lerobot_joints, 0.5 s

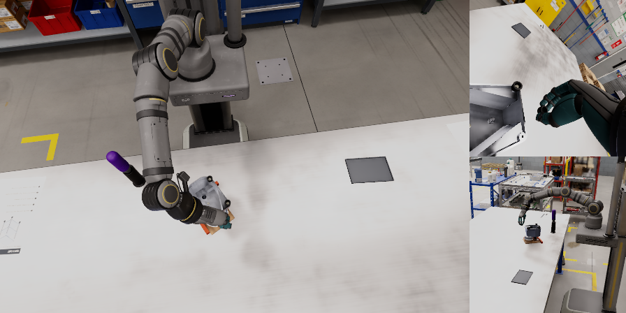R joints 16 65 24 49 17 60 -85, 630 47 155, 0 -1 -100, 34 94 -1, 12, tips 13 27 105, 20 52 105, 6 52 106. Torso joints 581. Base. Camera 801 108 870, -46 0 -89, 9 100 -4
{"j1.pos": 16.5, "j2.pos": 65.1, "j3.pos": 23.9, "j4.pos": 49.5, "j5.pos": 16.7, "j6.pos": 59.8, "j7.pos": -85.3, "grip.pos": 15, "thumb_x.pos": 12.9, "thumb_y.pos": 27.2, "thumb_z.pos": 105.1, "index_x.pos": 20.3, "index_y.pos": 51.6, "index_z.pos": 105.2, "middle_x.pos": 5.6, "middle_y.pos": 51.9, "middle_z.pos": 106.0, "t1.pos": 581.5, "forward.pos": 0.0, "left.pos": 0.0, "turn_left.pos": 0.0}

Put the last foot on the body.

{"j1.pos": 22.7, "j2.pos": 61.9, "j3.pos": 24.2, "j4.pos": 55.0, "j5.pos": 17.5, "j6.pos": 59.5, "j7.pos": -88.6, "grip.pos": 0, "thumb_x.pos": 13.2, "thumb_y.pos": 31.9, "thumb_z.pos": 104.1, "index_x.pos": 20.2, "index_y.pos": 50.7, "index_z.pos": 104.8, "middle_x.pos": 5.6, "middle_y.pos": 49.0, "middle_z.pos": 104.0, "t1.pos": 581.4, "forward.pos": 0.0, "left.pos": 0.0, "turn_left.pos": 0.0}
